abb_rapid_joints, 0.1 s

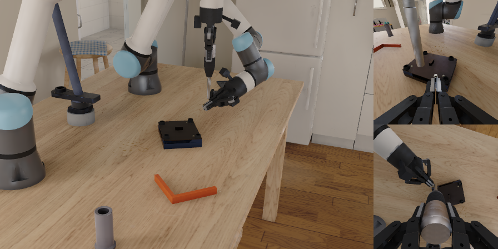R joints 41 21 74 95 91 27, 454 100 288, 1 -1 -100, 24 -97 1, 37. L joints -3 27 109 77 42 22, 454 128 91, -53 -77 -34, -81 58 -3, 2. Camera 891 -1310 658, -31 86 -39, 94 35 2
T_ROB_R: MoveAbsJ [41.2,20.5,74.3,94.7,90.6,27.2], vmax, fine, tool0;
T_ROB_R: g_MoveTo 37.3;
T_ROB_L: MoveAbsJ [-3.4,27.2,109.0,77.1,41.9,21.6], vmax, fine, tool0;
T_ROB_L: g_MoveTo 1.6;

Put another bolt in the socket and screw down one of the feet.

T_ROB_R: MoveAbsJ [42.5,22.8,71.9,95.0,90.4,33.5], vmax, fine, tool0;
T_ROB_R: g_MoveTo 27.6;
T_ROB_L: MoveAbsJ [-7.1,29.4,108.8,71.1,40.0,17.1], vmax, fine, tool0;
T_ROB_L: g_MoveTo 0.0;
